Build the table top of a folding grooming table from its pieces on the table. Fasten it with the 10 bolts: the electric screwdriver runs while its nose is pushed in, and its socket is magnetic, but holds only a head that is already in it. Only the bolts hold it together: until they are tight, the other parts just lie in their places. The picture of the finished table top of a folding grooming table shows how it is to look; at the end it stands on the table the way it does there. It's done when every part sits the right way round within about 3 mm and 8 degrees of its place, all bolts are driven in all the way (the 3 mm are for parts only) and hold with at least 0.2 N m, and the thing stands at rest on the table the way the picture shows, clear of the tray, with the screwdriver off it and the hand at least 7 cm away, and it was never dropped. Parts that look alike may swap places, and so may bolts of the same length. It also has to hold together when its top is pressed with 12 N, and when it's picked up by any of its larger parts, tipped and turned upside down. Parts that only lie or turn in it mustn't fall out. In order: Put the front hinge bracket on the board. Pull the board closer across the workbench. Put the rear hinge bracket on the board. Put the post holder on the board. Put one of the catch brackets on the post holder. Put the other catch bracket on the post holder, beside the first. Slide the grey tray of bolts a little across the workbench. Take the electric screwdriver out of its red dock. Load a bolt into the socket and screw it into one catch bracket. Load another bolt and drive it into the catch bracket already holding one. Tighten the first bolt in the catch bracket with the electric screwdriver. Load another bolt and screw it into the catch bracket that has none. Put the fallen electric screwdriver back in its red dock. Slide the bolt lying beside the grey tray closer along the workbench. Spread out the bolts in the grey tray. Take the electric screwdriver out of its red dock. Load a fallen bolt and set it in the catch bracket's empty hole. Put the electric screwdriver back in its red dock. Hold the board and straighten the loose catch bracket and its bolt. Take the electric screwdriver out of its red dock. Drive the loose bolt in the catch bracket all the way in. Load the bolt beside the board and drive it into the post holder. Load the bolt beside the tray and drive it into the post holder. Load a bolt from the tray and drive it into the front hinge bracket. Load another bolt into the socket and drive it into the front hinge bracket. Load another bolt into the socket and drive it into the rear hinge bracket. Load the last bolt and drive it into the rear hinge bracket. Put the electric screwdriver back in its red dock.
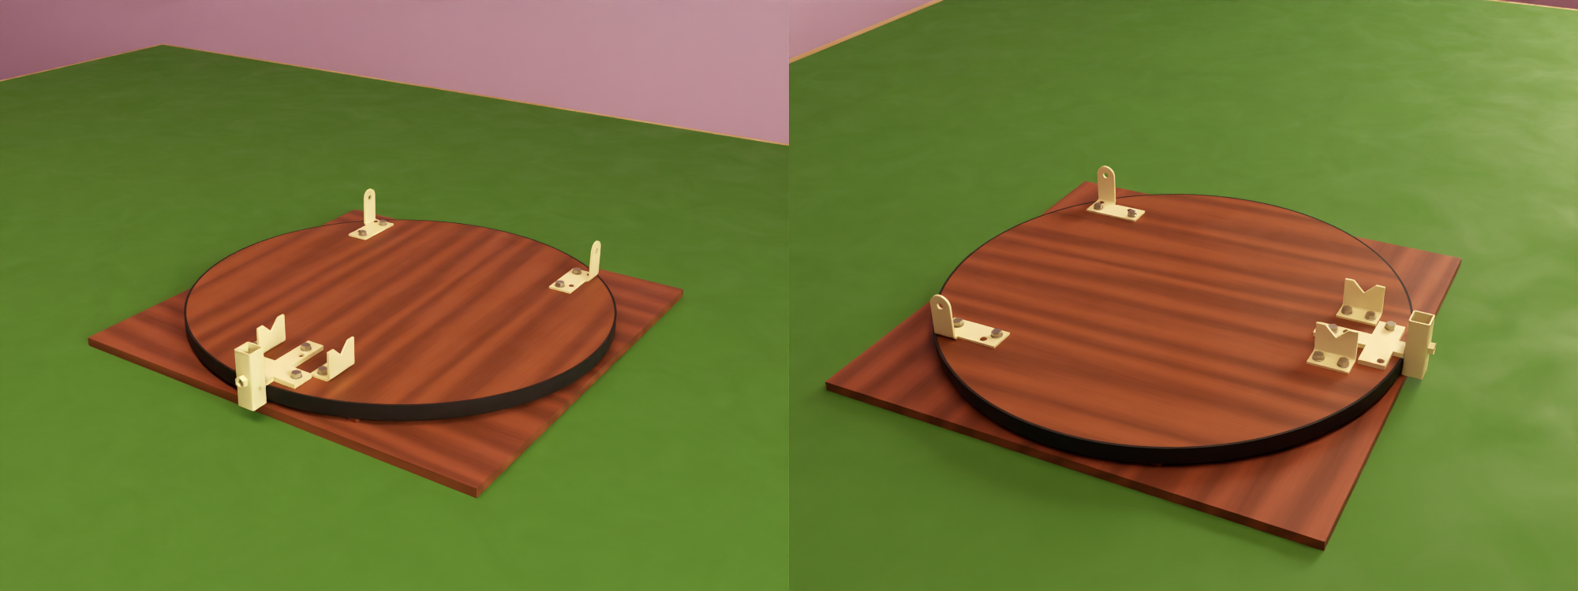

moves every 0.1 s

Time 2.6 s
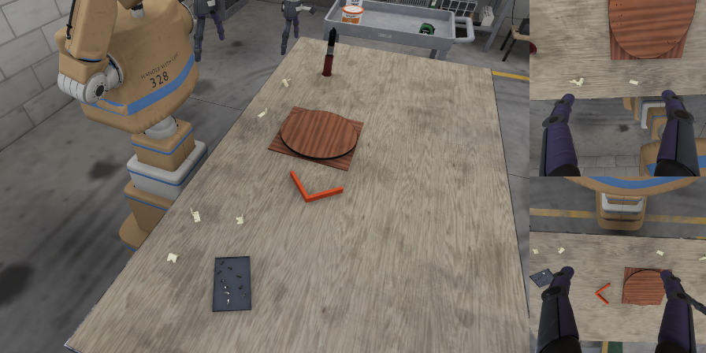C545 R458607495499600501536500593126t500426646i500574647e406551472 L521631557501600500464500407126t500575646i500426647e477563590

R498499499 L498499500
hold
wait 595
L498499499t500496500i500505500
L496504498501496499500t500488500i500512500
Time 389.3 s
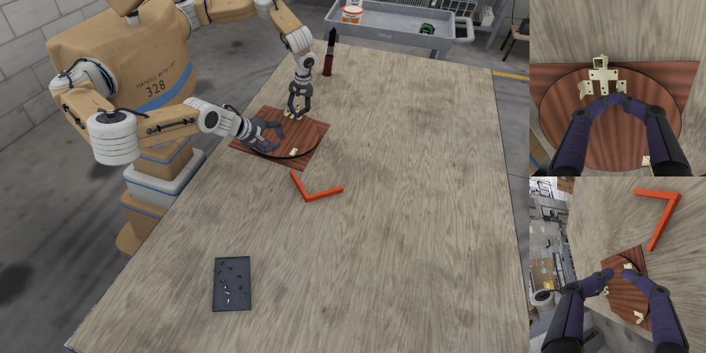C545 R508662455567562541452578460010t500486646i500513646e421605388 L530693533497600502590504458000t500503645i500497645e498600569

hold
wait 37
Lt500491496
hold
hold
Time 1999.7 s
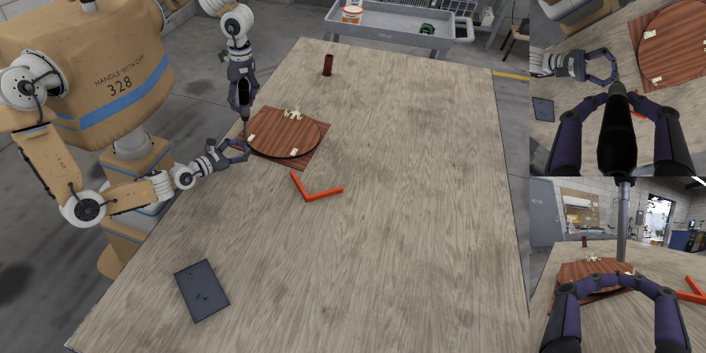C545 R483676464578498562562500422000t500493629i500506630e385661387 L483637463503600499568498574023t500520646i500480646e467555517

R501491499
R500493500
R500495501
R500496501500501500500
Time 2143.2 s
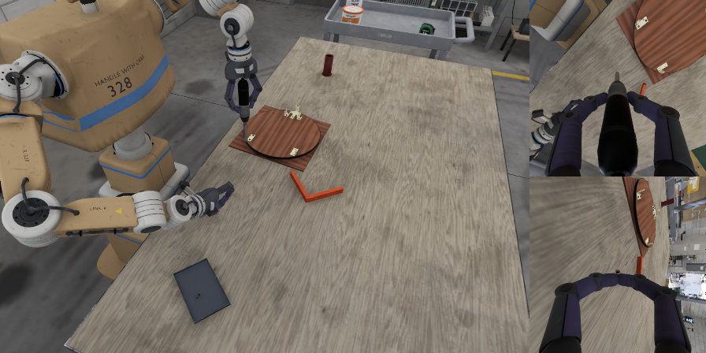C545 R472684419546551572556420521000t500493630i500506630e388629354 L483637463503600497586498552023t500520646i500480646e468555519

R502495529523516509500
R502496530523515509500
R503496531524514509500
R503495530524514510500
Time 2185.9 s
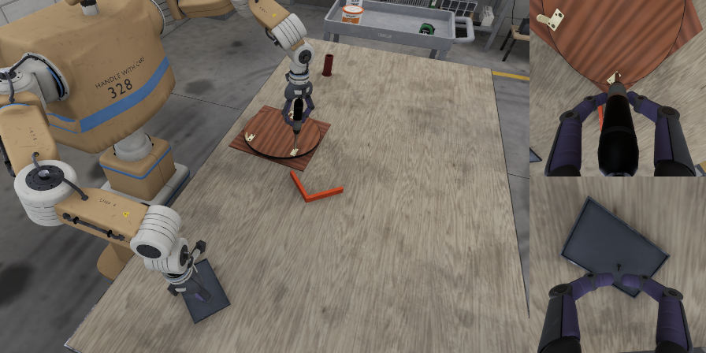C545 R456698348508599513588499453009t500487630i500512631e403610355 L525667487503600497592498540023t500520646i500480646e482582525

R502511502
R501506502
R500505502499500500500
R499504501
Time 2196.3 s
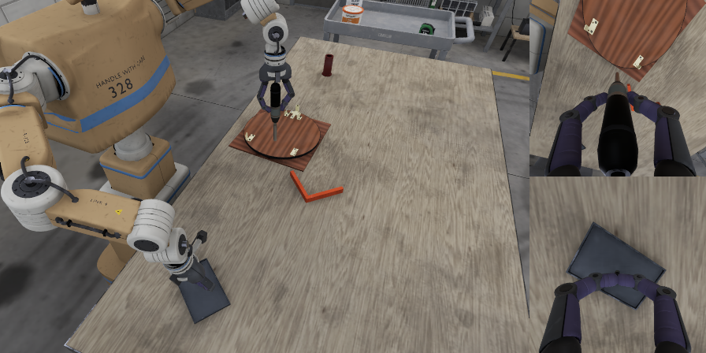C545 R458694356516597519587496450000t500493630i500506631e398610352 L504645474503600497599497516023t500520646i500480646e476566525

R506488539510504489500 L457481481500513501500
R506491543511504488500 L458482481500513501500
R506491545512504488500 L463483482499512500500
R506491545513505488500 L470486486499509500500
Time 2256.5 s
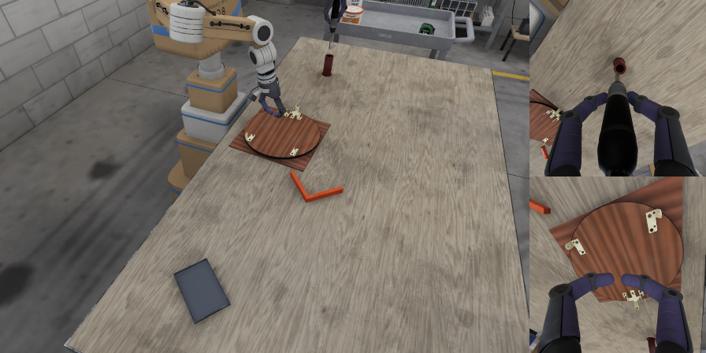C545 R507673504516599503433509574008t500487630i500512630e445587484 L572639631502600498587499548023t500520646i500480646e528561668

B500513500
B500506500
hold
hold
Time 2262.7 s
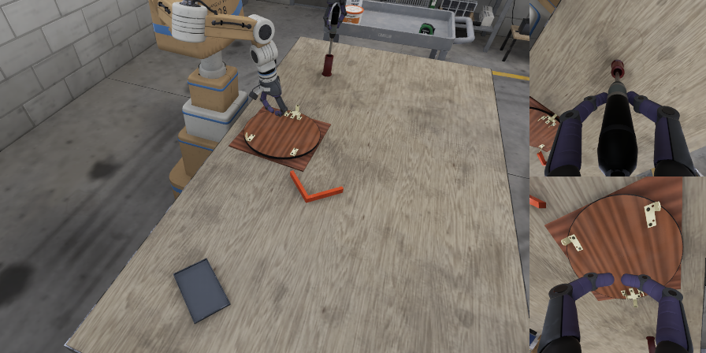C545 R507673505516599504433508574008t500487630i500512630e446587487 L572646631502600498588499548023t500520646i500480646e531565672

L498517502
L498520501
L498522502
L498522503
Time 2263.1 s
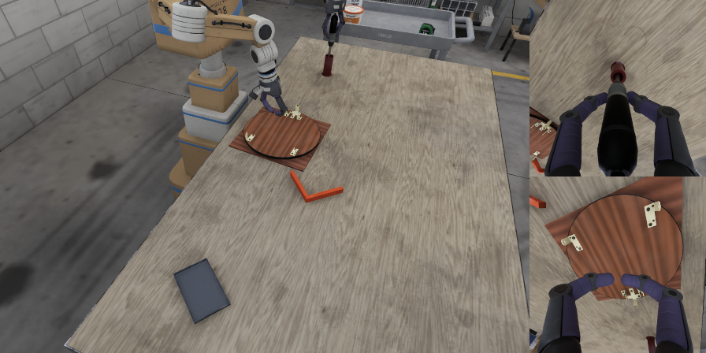C545 R507673505516599504433508574008t500487630i500512630e446587487 L572656632502600498588499548023t500520646i500480646e534570673

L498522502
L499521501
L499518500
L499512501
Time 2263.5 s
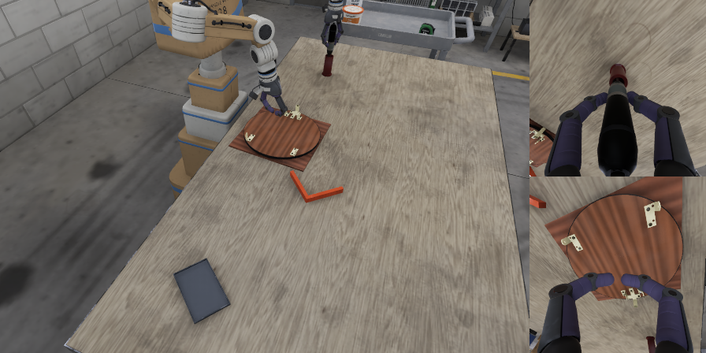C545 R507673505516599504433508574008t500487630i500512630e446587487 L572666632502600498588499548023t500520646i500480646e536576673

L499505501
hold
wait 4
L499499502
L499501501
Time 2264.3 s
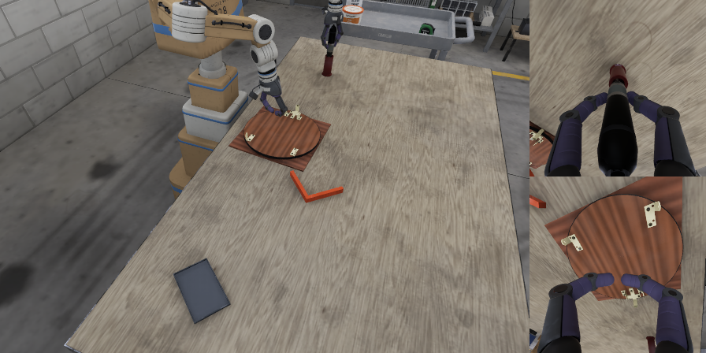C545 R507673505516599504433508574008t500487630i500512630e446587487 L572667632502600498588499548023t500520646i500480646e537577673

L499502501
L498502501
L498502501
L498501501
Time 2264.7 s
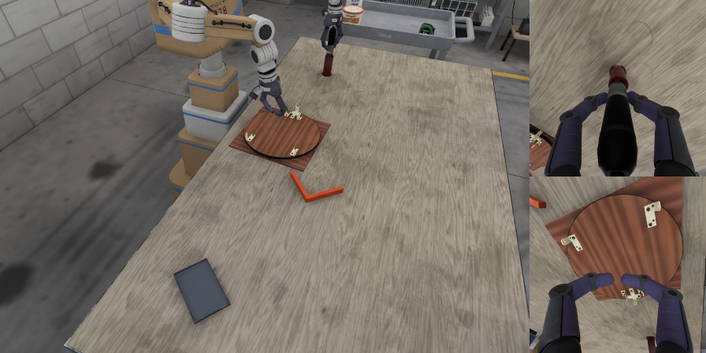C545 R507673505516599504433508574008t500487630i500512630e446587487 L572668632502600498588499548023t500520646i500480646e537578673

L498502501
L498502501
L498496501
hold
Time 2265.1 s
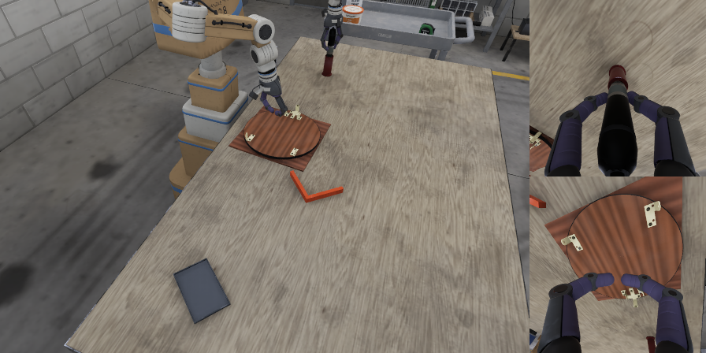C545 R507673505516599504433508574008t500487630i500512630e446587487 L572669632503600498588499548023t500520646i500480646e537579673

Lt500476489
L499498501
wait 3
L498499500t500485495i500522491
Lt500497499i500504499
Lt500502500i500498500
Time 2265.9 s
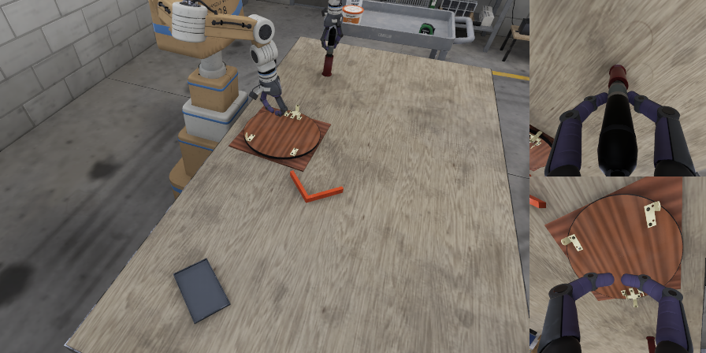C545 R507673505516599504433508574008t500487630i500512630e446587487 L572669632502600498588499548025t500521646i500480646e537579673

Lt500503500i500496500
Lt500507500i500493500
Lt500520499i500481500
L499499502t500517499i500484500
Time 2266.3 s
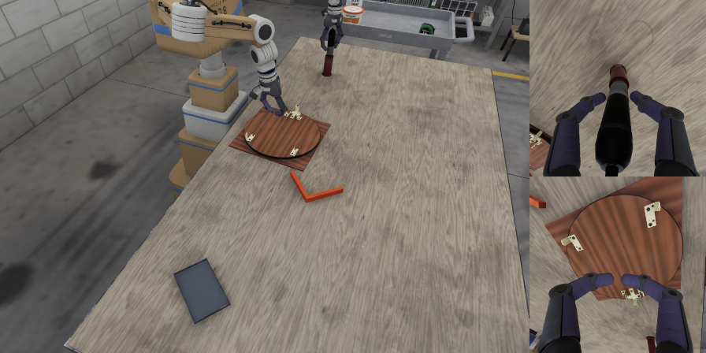C545 R507673505516599504433508574008t500487630i500512630e446587487 L572669631502600498588499548042t500530646i500472647e537579673

Lt500511500
Lt500502500
hold
hold
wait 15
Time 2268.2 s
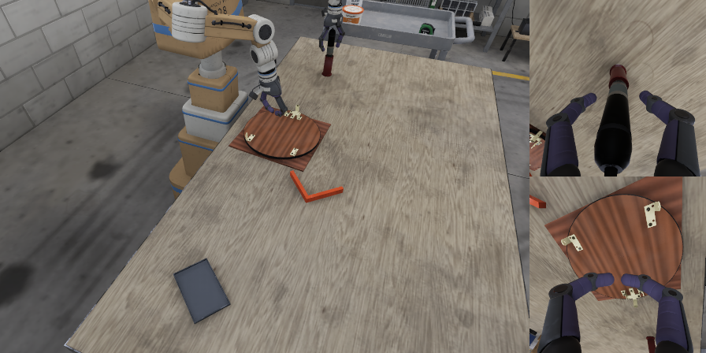C545 R507673505516599504433508574008t500487630i500512630e446587487 L572669631502600498588499548064t500541646i500460646e537579673

R497496506 L498495503
R494493513 L497491505
R491489519 L494486512
R489488522 L490483519
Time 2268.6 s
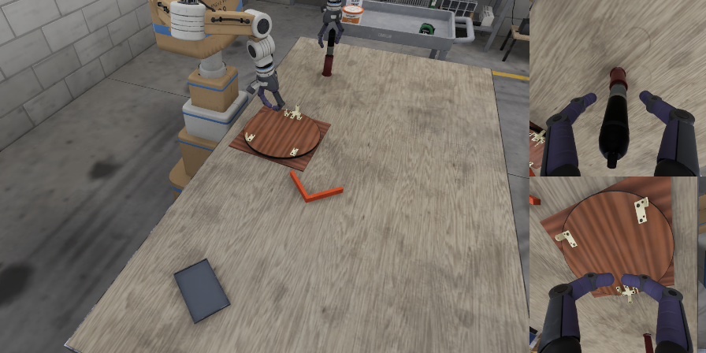C545 R505671510516599503433509574008t500487630i500512630e445586487 L571666634502600498588499548064t500541646i500460646e537576676

R490490518 L486483525
R493493511500500500500 L483485531
R497496506 L484489528
L488493521
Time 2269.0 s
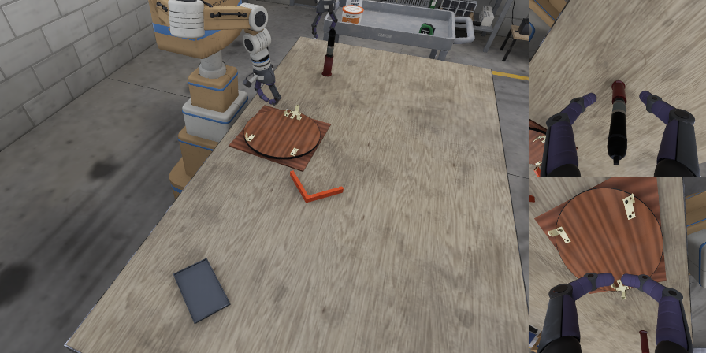C545 R502668515517599503433509574008t500487630i500512630e445584487 L565660645503600498588498548064t500541646i500460646e535572691

L493496513
hold
hold
hold
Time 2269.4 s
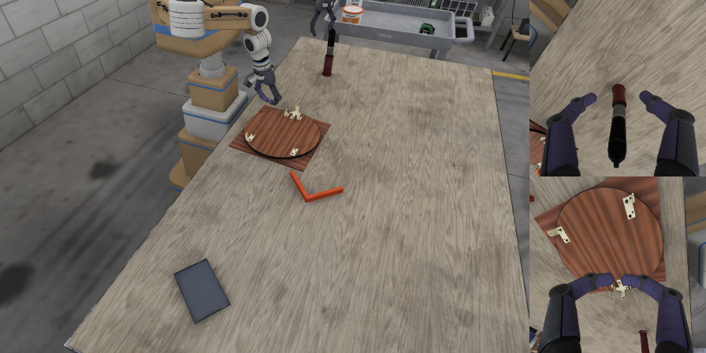C545 R502668515516599503433509574008t500487630i500512630e445584487 L563659648502600498588499548064t500541646i500460646e534571694

hold
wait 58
R496496501
R491492500
R484486500
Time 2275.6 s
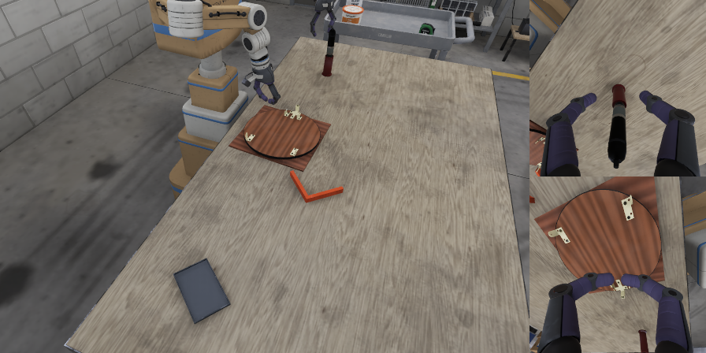C545 R501667515517599503433509574008t500487630i500512630e443584486 L563659648502600498588499548064t500541646i500460646e534571694

R476479500e480487496
R472475501
R470474501e473483498
R472478501e475484500
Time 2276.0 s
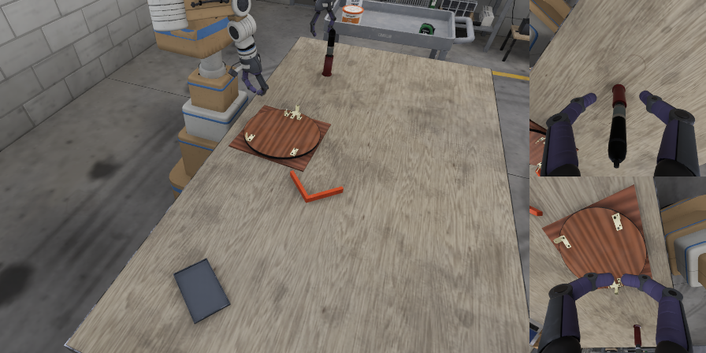C545 R490657515517598503433509574008t500487630i500512630e432578484 L563659648502600498588499548064t500541646i500460646e534571694

R479482501
R487488500
R494494500
hold
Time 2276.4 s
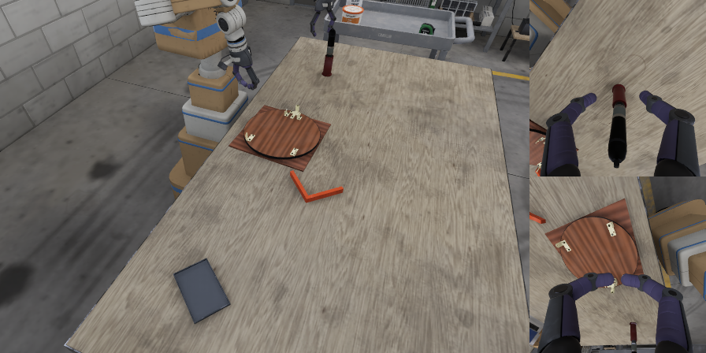C545 R483652514517599503433509574008t500487630i500512630e426576484 L563659648502600498588499548064t500541646i500460646e534571694

hold
hold
hold
hold
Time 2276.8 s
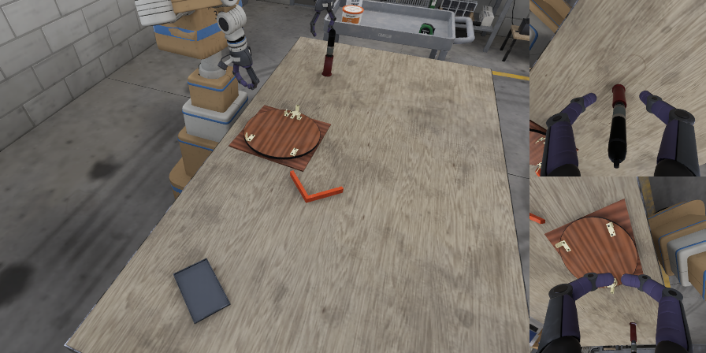C545 R483652514516599503433509574008t500487630i500512630e426576484 L563659648502600498588499548064t500541646i500460646e534571694

hold
hold
hold
hold
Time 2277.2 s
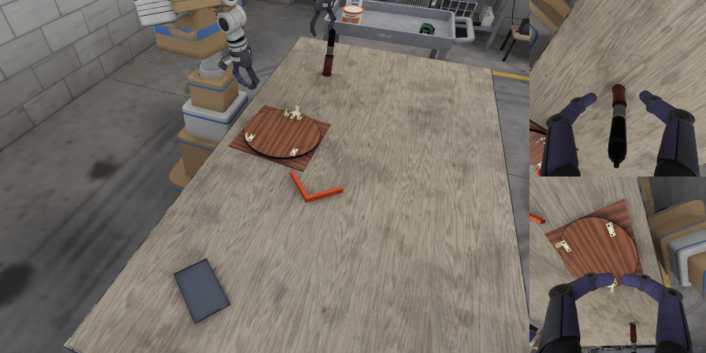C545 R483652514516599503433509574008t500487630i500512630e426576484 L563659648502600498588499548064t500541646i500460646e534571694

done
